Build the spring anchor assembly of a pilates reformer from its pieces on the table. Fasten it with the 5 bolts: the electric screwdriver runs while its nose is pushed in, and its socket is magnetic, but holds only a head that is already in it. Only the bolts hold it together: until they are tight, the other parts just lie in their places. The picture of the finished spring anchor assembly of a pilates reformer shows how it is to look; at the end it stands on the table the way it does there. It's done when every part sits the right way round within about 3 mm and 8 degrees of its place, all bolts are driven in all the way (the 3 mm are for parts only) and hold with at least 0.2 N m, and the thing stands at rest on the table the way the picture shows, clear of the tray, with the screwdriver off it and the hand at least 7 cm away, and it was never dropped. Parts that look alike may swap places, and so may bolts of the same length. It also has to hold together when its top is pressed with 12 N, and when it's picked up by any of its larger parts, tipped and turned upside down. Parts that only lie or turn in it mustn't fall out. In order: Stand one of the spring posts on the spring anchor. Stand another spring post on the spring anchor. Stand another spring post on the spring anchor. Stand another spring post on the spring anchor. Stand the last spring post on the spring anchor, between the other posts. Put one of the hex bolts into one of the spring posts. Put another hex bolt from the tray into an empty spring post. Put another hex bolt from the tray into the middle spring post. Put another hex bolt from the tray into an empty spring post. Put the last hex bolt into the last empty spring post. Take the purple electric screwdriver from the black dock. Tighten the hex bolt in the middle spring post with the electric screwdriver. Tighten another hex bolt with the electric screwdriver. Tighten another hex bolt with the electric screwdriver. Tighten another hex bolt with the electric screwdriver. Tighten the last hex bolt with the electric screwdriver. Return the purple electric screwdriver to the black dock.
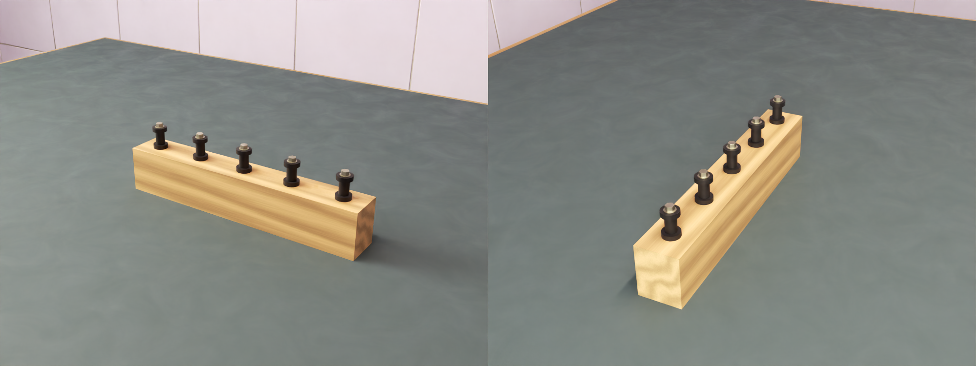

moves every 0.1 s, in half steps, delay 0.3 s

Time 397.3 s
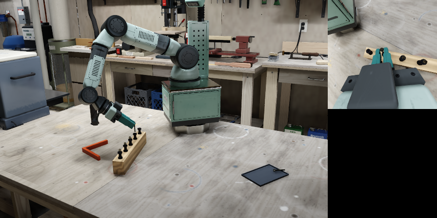C518 R463627584577563511513502401011e444525620

R500504500
hold
R499502498
hold
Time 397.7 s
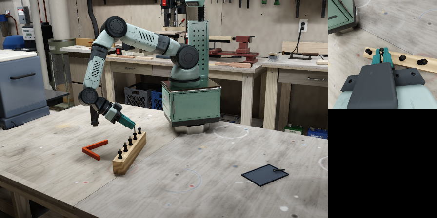C518 R463628584577563511513502401011e444526619

R502502499
hold
R500504500
hold
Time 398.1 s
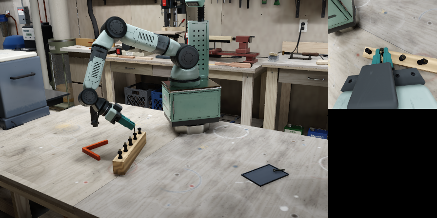C518 R463628584577563511513502401011e444526619

R498504501
R500500500
hold
hold
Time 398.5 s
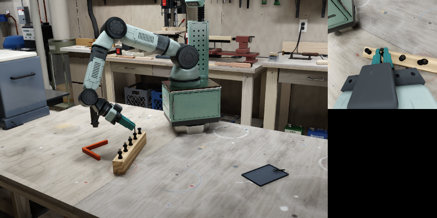C518 R463629584577563511513502401011e443527619

hold
hold
hold
hold
hold
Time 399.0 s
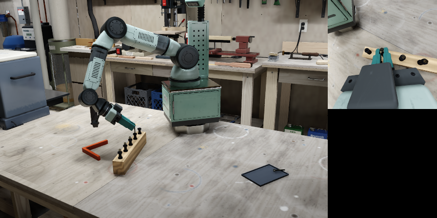C518 R463629584577563511513502401011e444527619

R498500501
hold
R500502500
R502502499
hold
R503500501
R501502502
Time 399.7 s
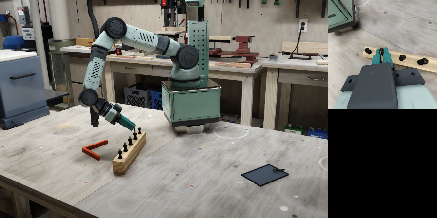C518 R463629584577563511513502401011e443527619

R499502503
R497502502
hold
hold
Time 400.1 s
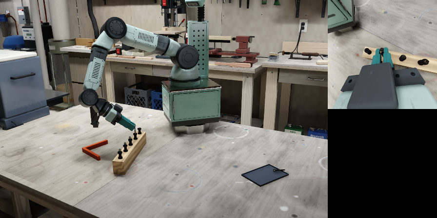C518 R463629584577563511513502401011e443527619

R499500498
R500502496
hold
R502500499
R501500502
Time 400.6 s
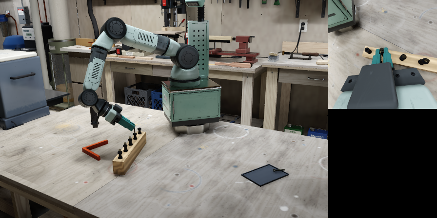C518 R463630584577563511513502401011e443527619

R501502502
hold
hold
hold
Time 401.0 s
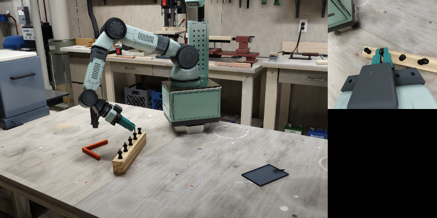C518 R463630583577563511513502401011e443528619

hold
Re490508522
hold
R498504501
R500508500
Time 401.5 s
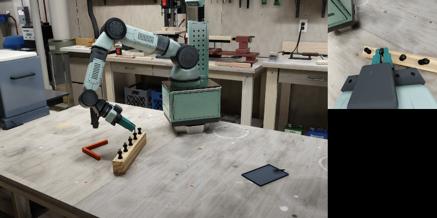C518 R463630584577563511513502401011e443528619

R500510500
R502508499
R502508499
R503508501
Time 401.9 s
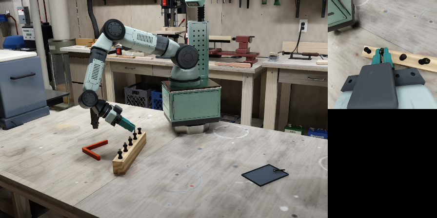C518 R463631584577563511513502401011e441530621

R501508502
R498508501
R498506501
R500504500
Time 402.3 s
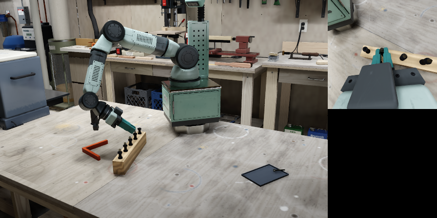C518 R463633584577563511513502401011e441531621

R500504500
hold
hold
hold
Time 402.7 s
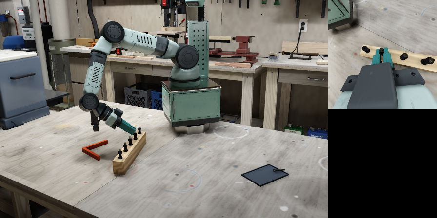C518 R463634584577563511513502401011e441532621

hold
hold
hold
R500500500500500500515
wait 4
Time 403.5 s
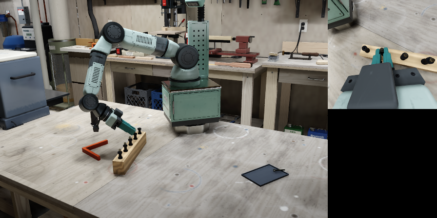C518 R463635584577563511513502401011e441532621

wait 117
R499486498500502500500
R498466497
R503452489500508507500
R513446478498516513500
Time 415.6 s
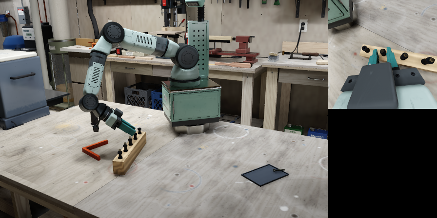C518 R463635584577563511513502401026e441532621

R522454470499522517500
R528464465501528521500
R531474463501530521500
R531482463501530521500
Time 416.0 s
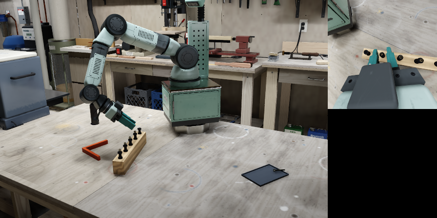C518 R464625581574567506506502400026e444522623

R533488462503530521500
R533492466505530520500
R531494467505530520500
R533494469507530519500
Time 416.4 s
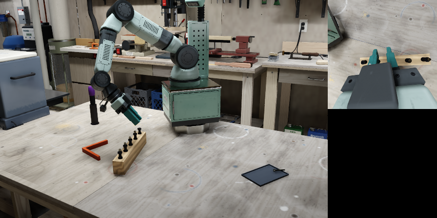C518 R471619573562578491484501401026e453508624

R535494469509530518500
R536494467509530518504
R535496469509530518500
R536496471510530517500
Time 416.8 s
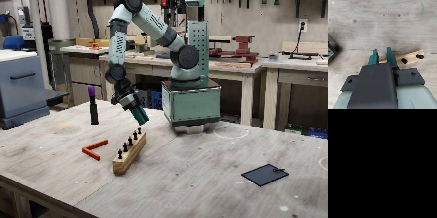C518 R478618566546587482462502408026e463499620

R539496472512532516497
R542496472514532515500
R540496474513530513500
R540496474513530513500
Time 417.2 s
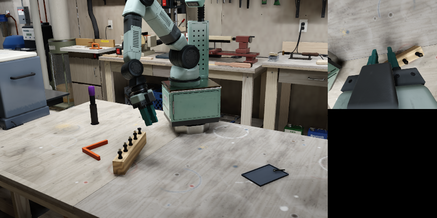C518 R486617559529593480441501419030e477492612

R538498475514532512500
R539496476516532511500
R543496479515530510500
R546498479515532510500
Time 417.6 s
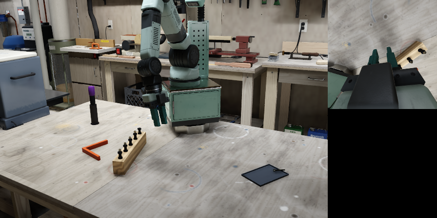C518 R495616553514598484423501436027e496488602

R547500481517532509500
R545498482518532506500
R546500484516532504500
R549502484516532504500
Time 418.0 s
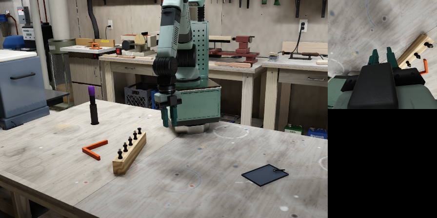C518 R504615549504600494410501457027e516488595

R547504485516532504500
R547504485515532502500
R549502484517534501500
R549498484516534500500
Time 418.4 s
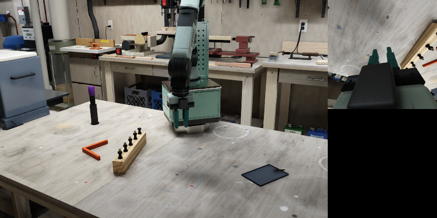C518 R515615545500600506402501480027e530492589

R549500484515532498500
R551502483515532498500
R551504483514534496500e524532478
R555502483516534495500
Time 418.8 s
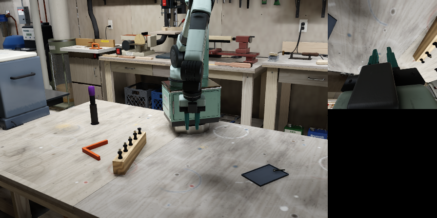C518 R525615542501598518400500505027e538498585

R555502486513532494500
R557506486513534494500
R557508486512534493500
R559506485512534493500
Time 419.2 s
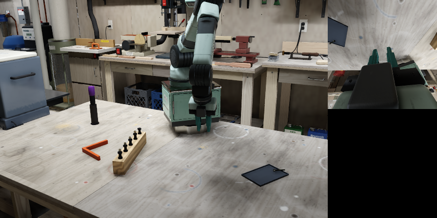C518 R537616538509595529405500530027e543504580

R557506486511534491500
R557508486511534491500
R559508485508534490500
R560508487508534490500
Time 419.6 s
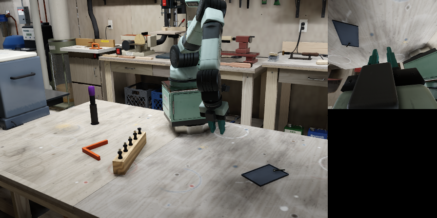C518 R550617535522592534416500554027e546510577

R560508487508534490500
R561512489507534489500
R563516488505536490500
R560518487505534490500
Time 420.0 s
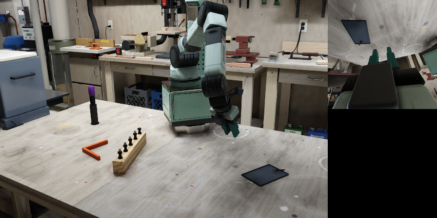C518 R563619533536587533433500574027e547513574

R561520489505534490500
R559522490503536489500
R559524490501536490500e513510499
R558530491501536490500
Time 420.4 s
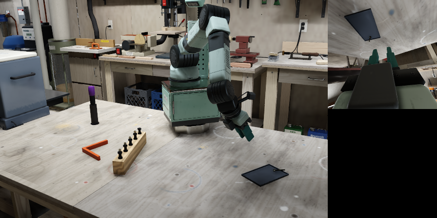C518 R577622530551582526455500589027e548516573

R559542493501534490500
R553556491500530493500
R542564496500522493500
R525562499500512496500
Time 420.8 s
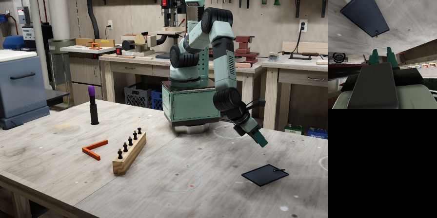C518 R590628528562577512481500598027e551519572

R513552499499506498500
R506538499
R502520499
R500510500
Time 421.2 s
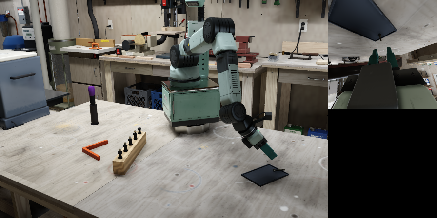C518 R599641527567574502498500600027e552528568

hold
R500500500
hold
hold
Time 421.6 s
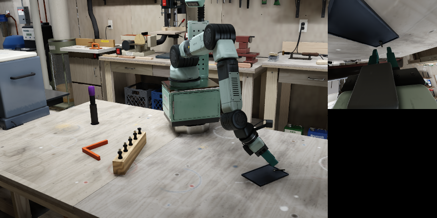C518 R600647527567574501499500600027e552532567

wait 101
R500500500500500500492
R511506498
R522512498
R521518499
R511522498
R506518499
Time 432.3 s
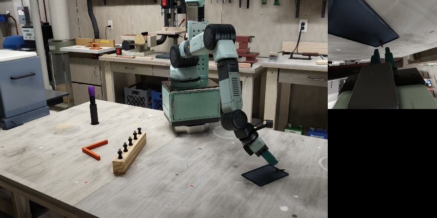C518 R601647527567574501499500600019e553533566

R503514501e509512499
R500510500
R498510501
R498508501
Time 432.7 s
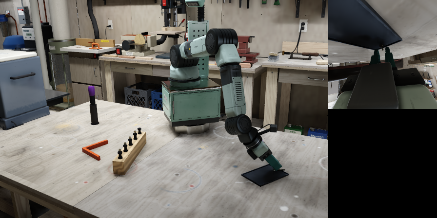C518 R604651527567574501499500600019e554537566

R500506500
R499504498
hold
hold
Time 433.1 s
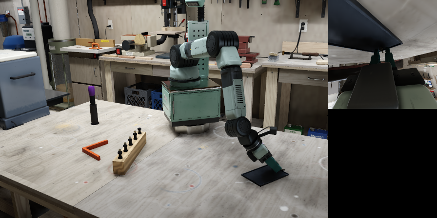C518 R604653527567574501499500600019e555539566

R500500500500500500481
hold
hold
hold
hold
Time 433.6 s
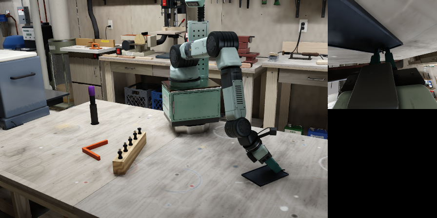C518 R604654527567574501499500600019e555539565

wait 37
R498490501
R495468503501502502500
R483450506500508504500
R464442514500516512500
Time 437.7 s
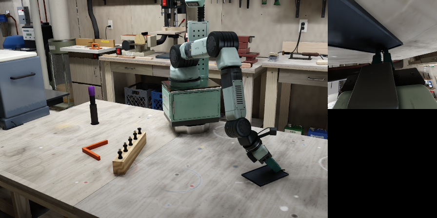C518 R604654527567574501499500600011e555539565

R446446523501522518500
R434458533503526521500
R425468538506528522500
R419474540506528522500
